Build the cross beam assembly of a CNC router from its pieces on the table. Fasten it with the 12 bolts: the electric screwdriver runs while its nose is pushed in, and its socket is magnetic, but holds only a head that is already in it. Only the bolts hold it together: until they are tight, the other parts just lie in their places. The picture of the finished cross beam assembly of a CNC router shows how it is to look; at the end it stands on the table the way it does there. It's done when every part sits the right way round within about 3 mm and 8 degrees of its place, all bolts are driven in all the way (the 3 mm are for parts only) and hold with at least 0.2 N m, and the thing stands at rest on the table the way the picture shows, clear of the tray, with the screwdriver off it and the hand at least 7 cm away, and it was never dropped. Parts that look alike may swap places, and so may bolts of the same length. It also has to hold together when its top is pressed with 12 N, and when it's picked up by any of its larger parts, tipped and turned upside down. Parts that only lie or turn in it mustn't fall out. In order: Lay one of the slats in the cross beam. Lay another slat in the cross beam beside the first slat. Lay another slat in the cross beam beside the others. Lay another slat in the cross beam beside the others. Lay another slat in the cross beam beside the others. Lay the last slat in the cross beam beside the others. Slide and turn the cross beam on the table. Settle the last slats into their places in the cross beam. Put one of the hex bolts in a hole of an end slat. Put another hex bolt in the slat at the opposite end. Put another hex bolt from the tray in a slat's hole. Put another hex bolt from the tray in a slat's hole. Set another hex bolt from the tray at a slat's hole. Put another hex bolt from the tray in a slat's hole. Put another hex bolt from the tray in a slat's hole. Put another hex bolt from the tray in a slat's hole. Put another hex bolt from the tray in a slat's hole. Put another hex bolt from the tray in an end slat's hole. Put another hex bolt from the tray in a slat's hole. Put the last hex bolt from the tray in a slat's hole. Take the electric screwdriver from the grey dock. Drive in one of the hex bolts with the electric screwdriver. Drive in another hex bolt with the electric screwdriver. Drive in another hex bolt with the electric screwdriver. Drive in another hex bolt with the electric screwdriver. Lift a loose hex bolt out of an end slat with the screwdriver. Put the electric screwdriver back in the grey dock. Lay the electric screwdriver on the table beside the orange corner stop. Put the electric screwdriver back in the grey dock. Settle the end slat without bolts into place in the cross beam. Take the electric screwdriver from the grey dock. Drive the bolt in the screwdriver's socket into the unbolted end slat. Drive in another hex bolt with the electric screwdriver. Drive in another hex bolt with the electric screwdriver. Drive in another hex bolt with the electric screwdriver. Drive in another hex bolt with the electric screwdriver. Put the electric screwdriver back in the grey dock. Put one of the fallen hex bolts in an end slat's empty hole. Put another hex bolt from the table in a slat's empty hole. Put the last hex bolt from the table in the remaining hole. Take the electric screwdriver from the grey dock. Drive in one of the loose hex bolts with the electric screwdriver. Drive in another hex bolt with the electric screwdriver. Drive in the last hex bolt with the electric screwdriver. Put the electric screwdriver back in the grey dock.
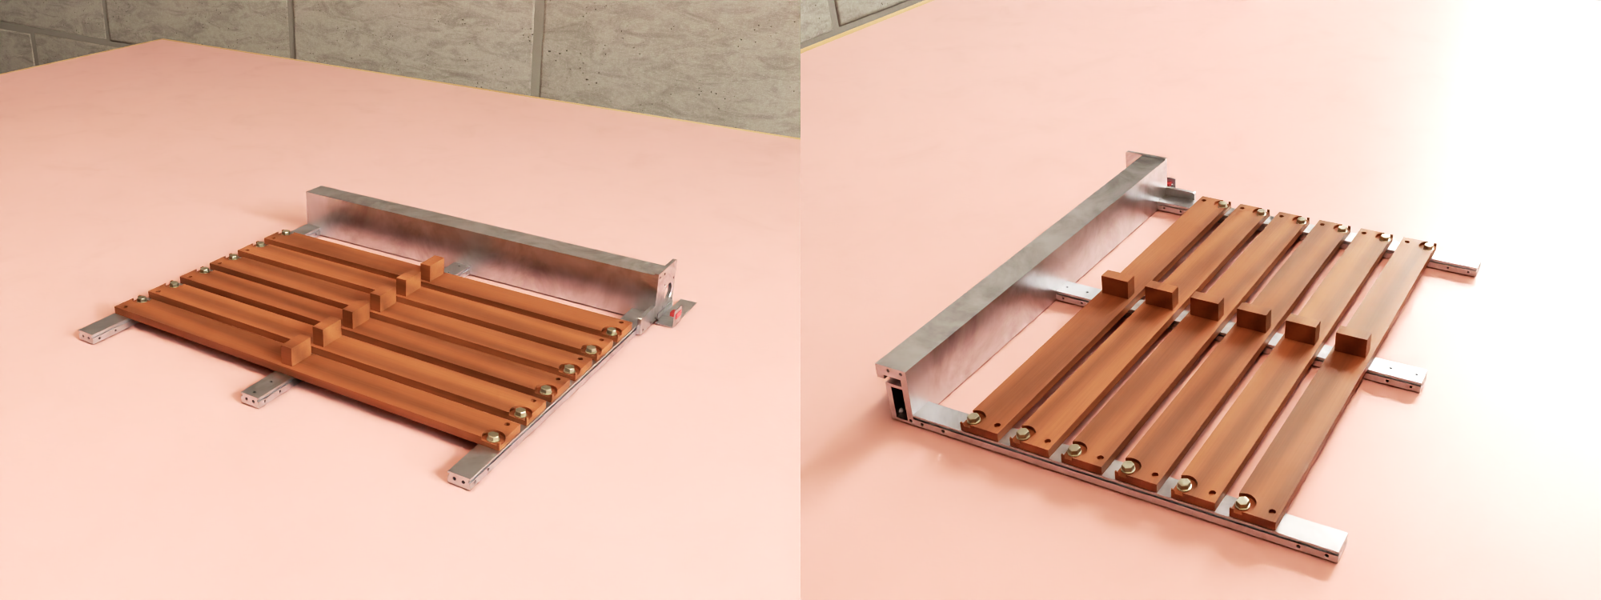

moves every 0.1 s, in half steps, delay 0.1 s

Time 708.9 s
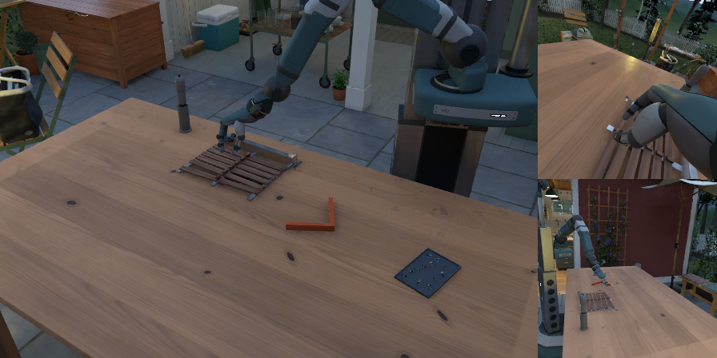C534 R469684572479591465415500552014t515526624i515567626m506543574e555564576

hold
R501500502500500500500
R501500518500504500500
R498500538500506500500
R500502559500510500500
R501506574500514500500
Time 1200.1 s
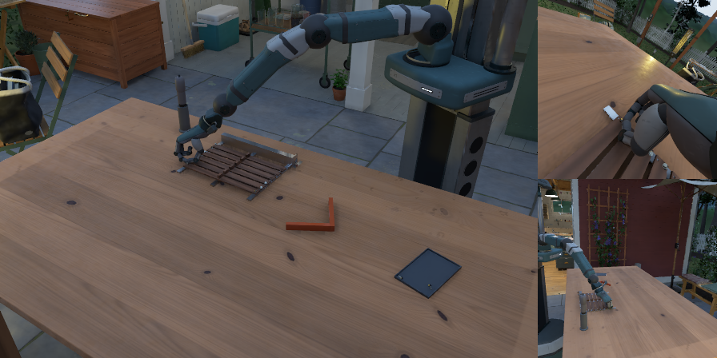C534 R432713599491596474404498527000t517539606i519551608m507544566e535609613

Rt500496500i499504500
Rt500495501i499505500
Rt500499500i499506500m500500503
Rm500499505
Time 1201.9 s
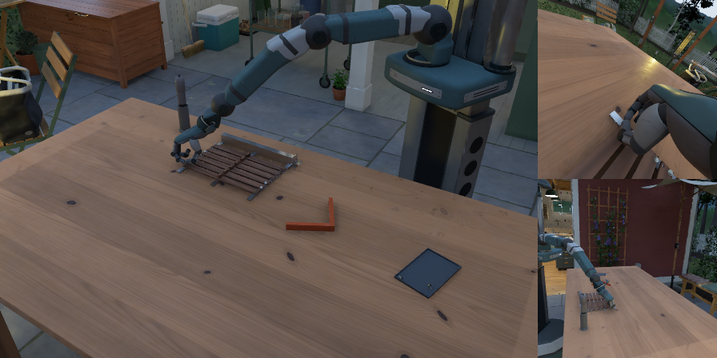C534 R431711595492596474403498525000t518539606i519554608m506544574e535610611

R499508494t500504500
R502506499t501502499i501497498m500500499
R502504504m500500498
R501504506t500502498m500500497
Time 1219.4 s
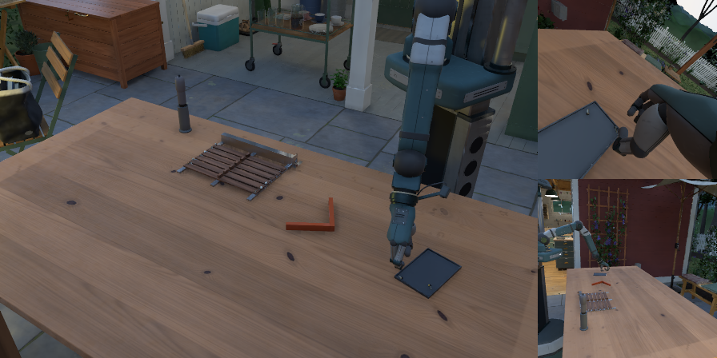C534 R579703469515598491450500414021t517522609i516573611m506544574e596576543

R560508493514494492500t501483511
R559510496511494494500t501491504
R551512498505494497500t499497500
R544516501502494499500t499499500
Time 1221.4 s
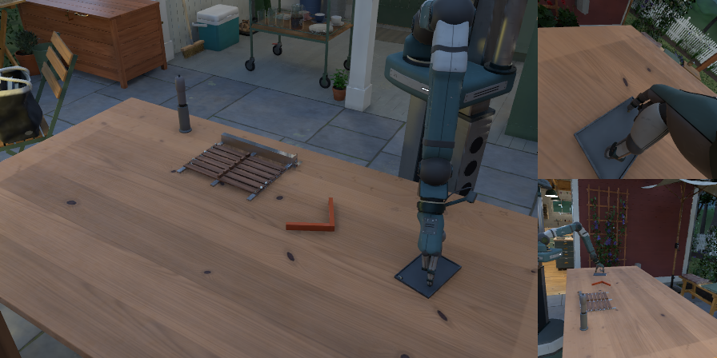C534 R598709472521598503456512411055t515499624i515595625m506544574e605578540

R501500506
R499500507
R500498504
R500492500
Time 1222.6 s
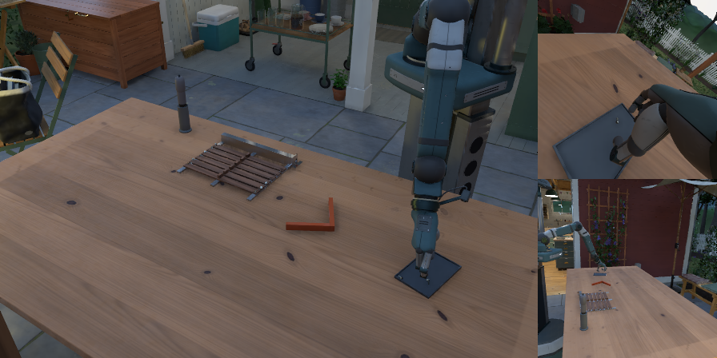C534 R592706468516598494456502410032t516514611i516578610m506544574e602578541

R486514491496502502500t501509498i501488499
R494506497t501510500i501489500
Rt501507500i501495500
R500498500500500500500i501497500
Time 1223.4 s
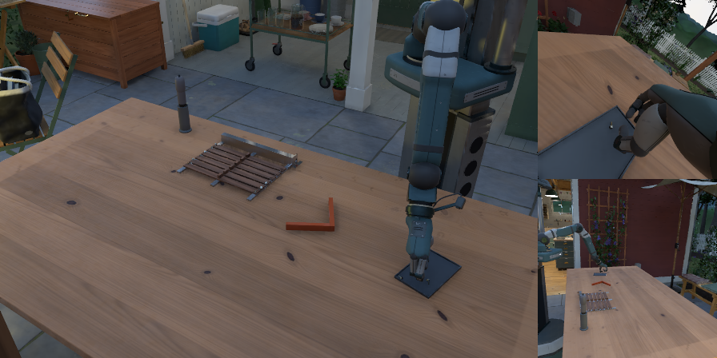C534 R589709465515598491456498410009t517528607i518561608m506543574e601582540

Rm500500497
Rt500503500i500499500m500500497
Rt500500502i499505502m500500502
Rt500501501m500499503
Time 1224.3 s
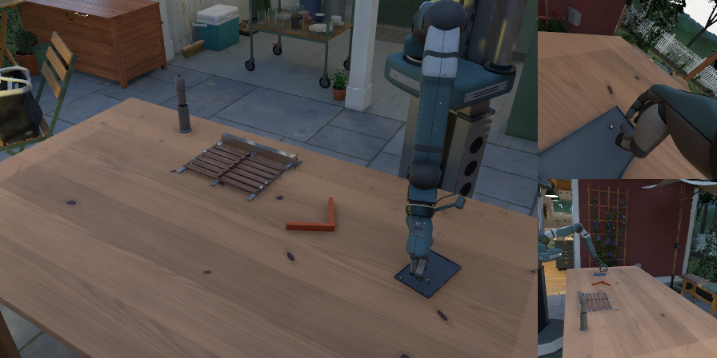C534 R589709465515598491456498410004t517533606i518561608m506543574e601582540

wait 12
R507498505504500498500t499488500i498512500
R519494515507500496500t498481506i497523508
R531490524512500493500t498480514i496529517
R541488530518500491500t500477516i499519514
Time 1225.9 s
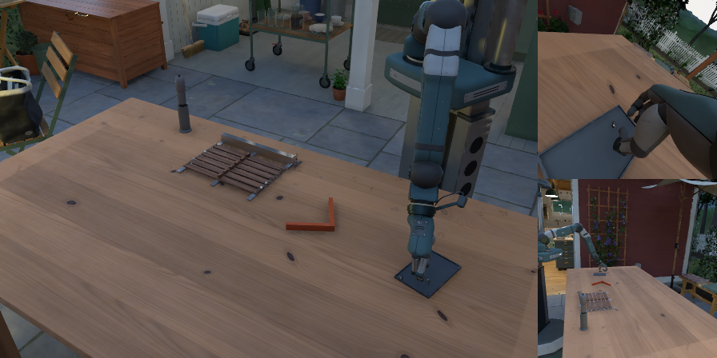C534 R591708466516598493456501410020t516523608i516573611m506544574e602580540

R542492532517500493500t502484511i501508507
R536500528507498496500t500491504i501503502
R523508522502496499500t500498501
R512514509t500498500i500501500
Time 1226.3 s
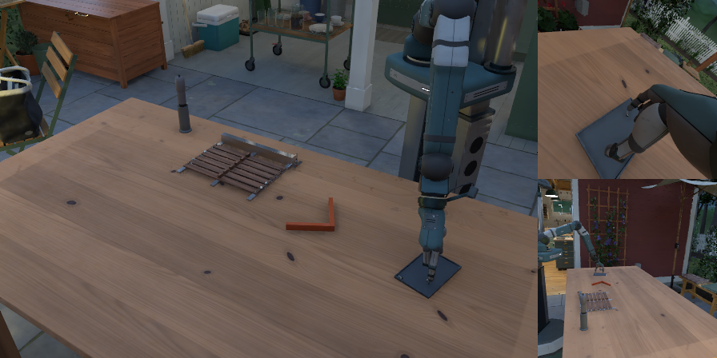C534 R599707473521598503456512411053t517501624i515593625m506544574e605575541

R505516502t499499500
Rt499499500
R498500501
R495498503500502500500
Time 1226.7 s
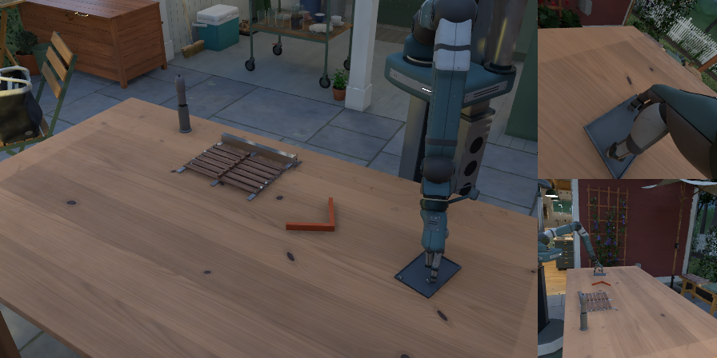C534 R601710474521598503458512410054t515499624i515594625m506544574e606577541

R495500503
R495500503
R495500503
R495500503
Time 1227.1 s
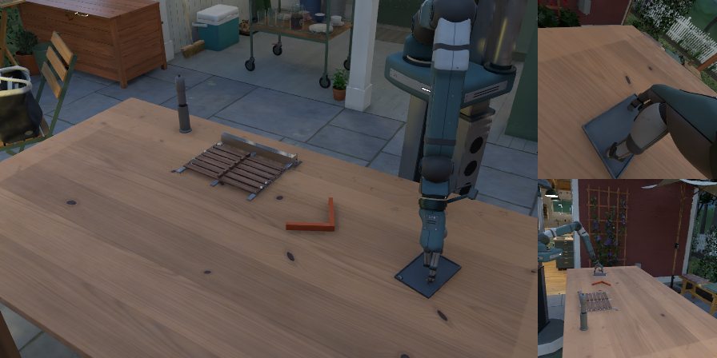C534 R600709475521598503457512411054t515499624i515594625m506544574e605577541

R494500501500502500500
R492500502
R492500502
R494500501
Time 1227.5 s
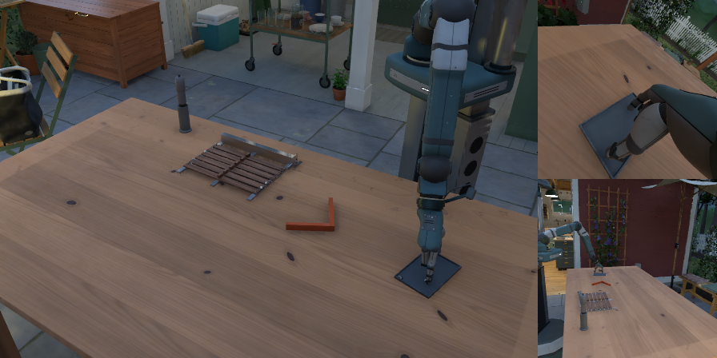C534 R599709475521598503456512411054t515499624i515594625m506544574e605577541

R495498498500502500500
R493498499
R496496500
R501494502
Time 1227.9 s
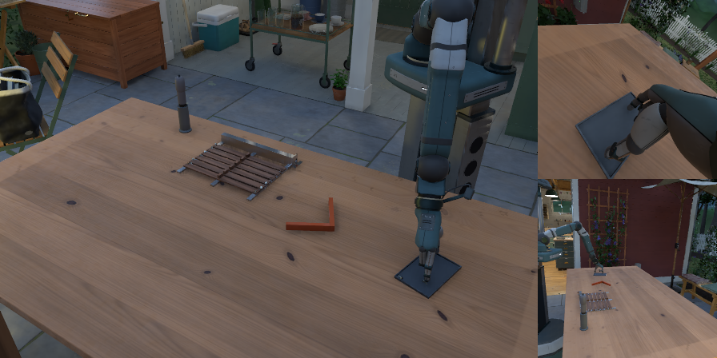C534 R597709475521598503455512411054t515499624i515594625m506544574e604577541

R504488503
R503484501
R493486490496500502500t500506498i500492494
R473494476491500505500t500510492i500488488
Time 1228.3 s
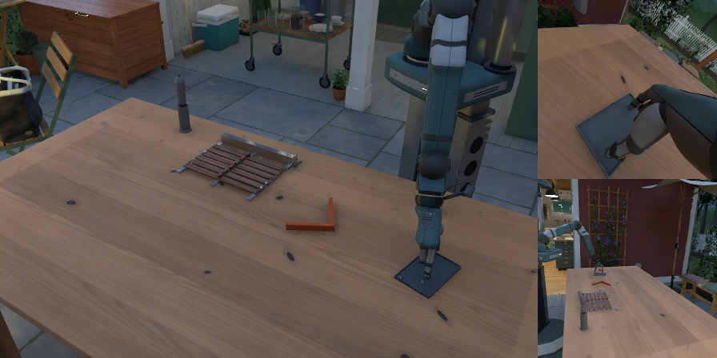C534 R598707475521598502455512411054t515500624i515593625m506544574e604575542

R461500466488500507500t500512485i501487483
R458502464484500509500t500510485i501490488
R461504469486500508500t501511489i501490494
R467510477493502504500t501512495i501490499
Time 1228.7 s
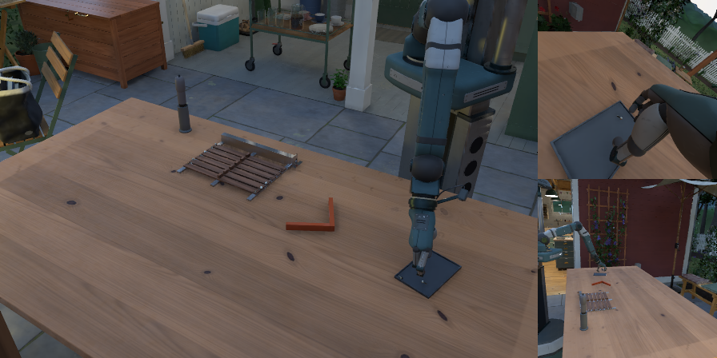C534 R589707468516598493455501411030t516514610i516576608m506544574e600579541

R479512486496502502500t501510498i501488500
R490506494t501510500i501492500
Ri501495500
Ri501497500
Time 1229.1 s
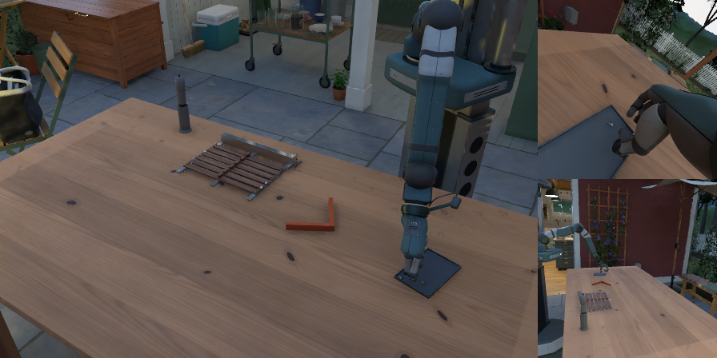C534 R586708465514599491454498411013t517526607i517565608m506544574e599581540

Rt500498499i500498499
R500500500i501495498m500500498
Rt500501498i501494497m500500497
Ri501494498m500500497
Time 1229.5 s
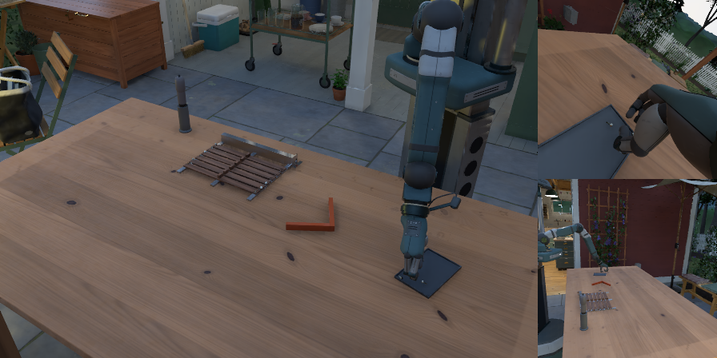C534 R586708465514598490454498411010t517528606i518561607m506544574e599581540

Rt500504499i500497499m500500497
Rt501503499m500500497
Rt500498502i499505503m500499500
Rt500501501m500500502
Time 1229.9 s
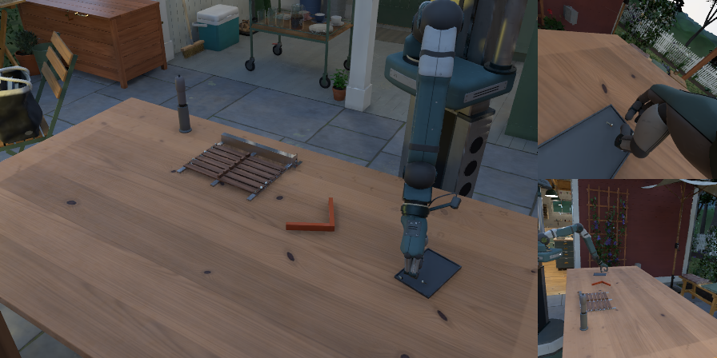C534 R586708465514598490454498411003t517532605i519556605m506544570e599582540

Ri499504502m500501503
Rt500502500m500500502
Rm500500502
Rm500500502
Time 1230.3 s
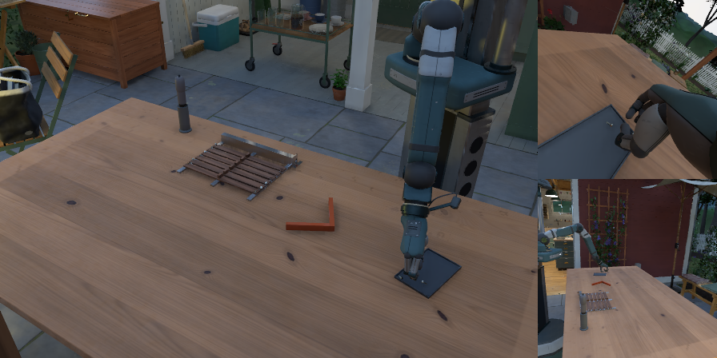C534 R586708465514598490454498411004t517533606i518561608m506543573e599582540

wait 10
R505506497
R517514493498498501500
R520522491498496501500
R519528492498496501500
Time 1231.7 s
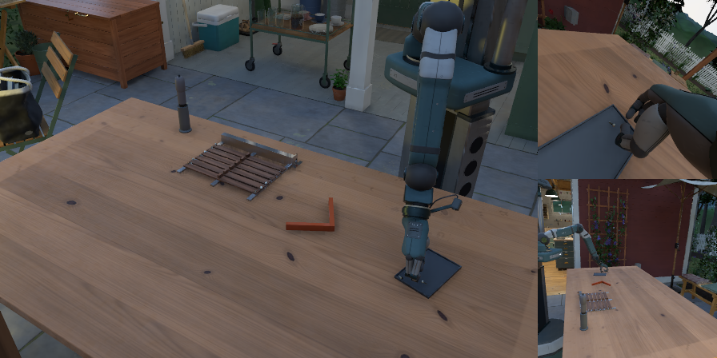C534 R587710464515598490455498411004t517533606i518561608m506544574e600583540

R513528495
R507522496
R503516501
hold
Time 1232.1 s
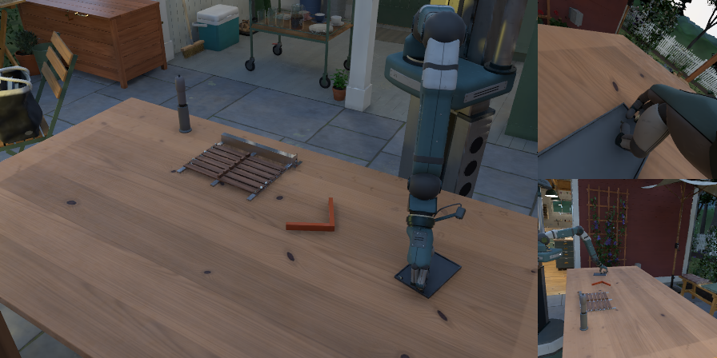C534 R590715463515598490457497410004t517533606i518561608m506544574e601588538

R501504502500500500500
Rt500501501i500499500
Rt500504500i501495500
hold
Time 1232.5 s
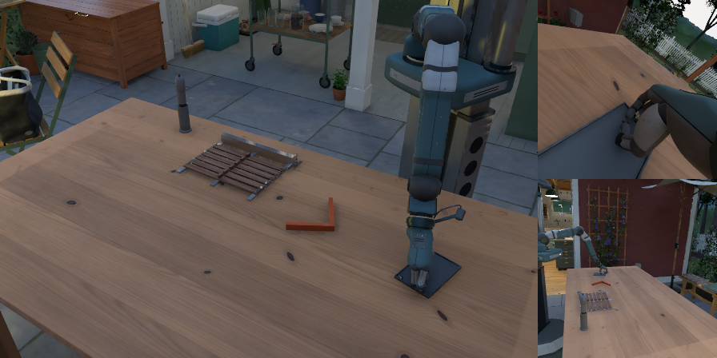C534 R590716463514598489457496410004t518533606i518561608m506544574e601589538

Rt500504500i501495500
Ri500495500
Ri500495500
Rt500497500i500499499
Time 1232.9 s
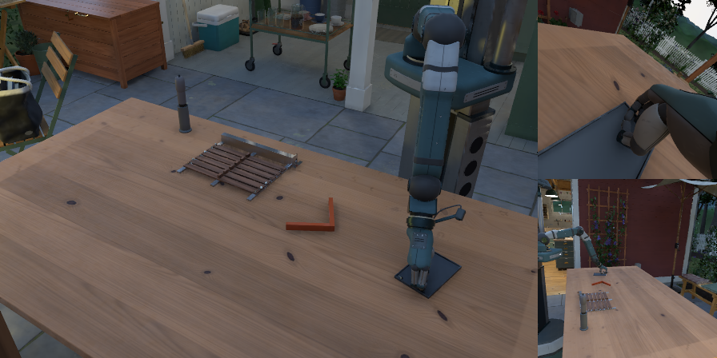C534 R590716463514598489457496410000t518538606i519554608m506544574e601589538

Rt500500499i500497498m500500499
R498502501t501503498i501495497m500500497
Rt501505499
Ri501496498m500500497
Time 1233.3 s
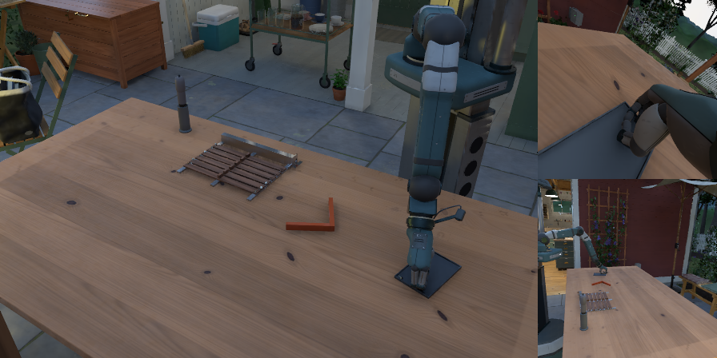C534 R590716463514598489457497410000t518538605i519551607m507544571e601589538

R500500500m500500497
Ri501495498m500500497
Rt500504498m500500497
Rm500500497
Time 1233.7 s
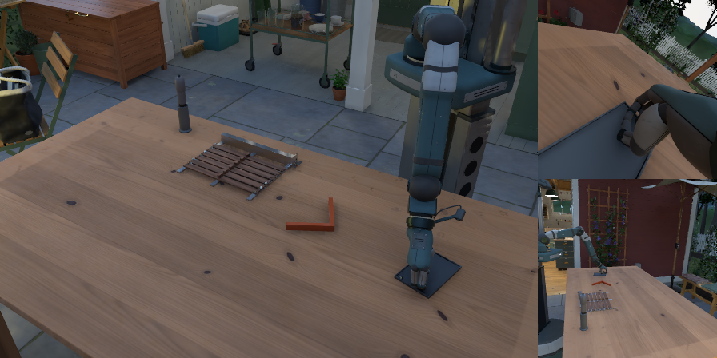C534 R590716463514598489457497410000t518538606i520551607m507544568e601589538

Rm500500497
Rm500500497
R500500500
R499496498m500501498
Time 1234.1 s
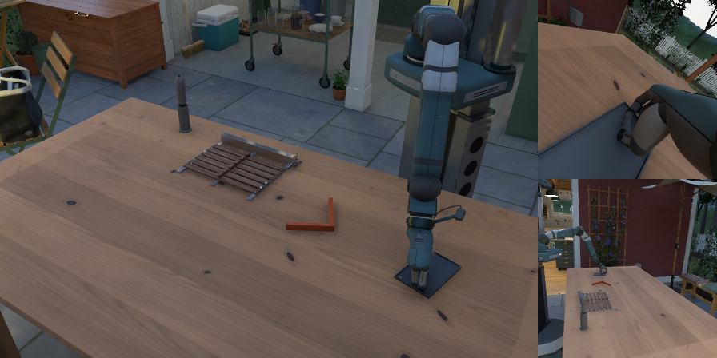C534 R590716463514598489457497410000t518538606i520551608m507544564e601589538

R499492498
R500488500
R500486500
R500484500
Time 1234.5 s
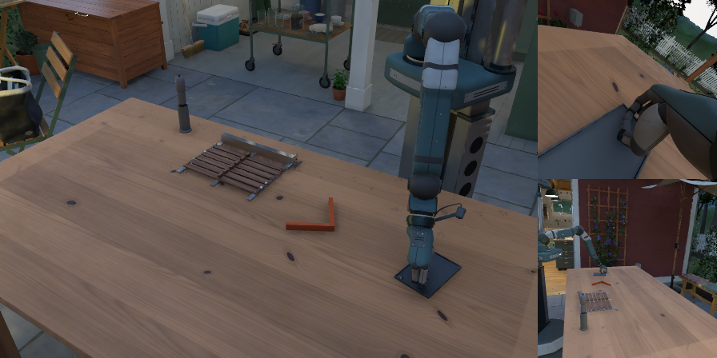C534 R590714463514598489457497410000t518538606i520551608m507545563e601588538

hold
hold
R500500500
hold
hold
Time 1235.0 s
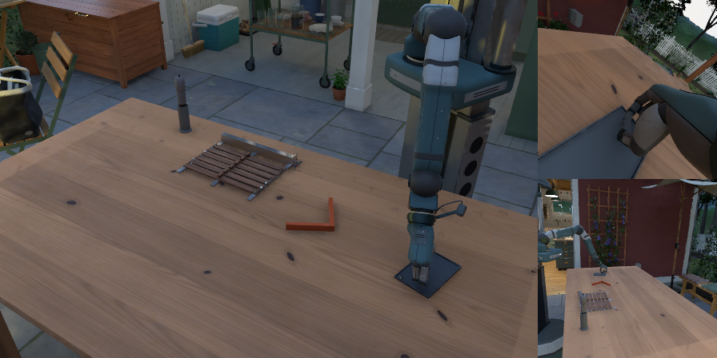C534 R590713463514598489457497410000t518538606i520551608m507545563e601586539

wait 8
R500496500
R498480501
R495460503
R473450510500506500500
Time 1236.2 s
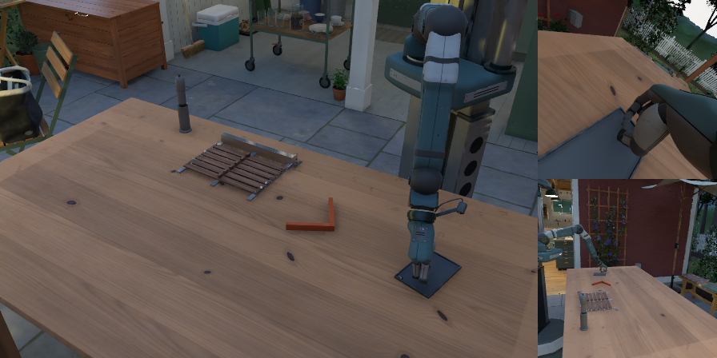C534 R590708463514598489457496410000t518538606i520551608m507545563e601582540

R450452520500510500500
R428468532499516498500
R415486544499518498500
R409498551500520500500
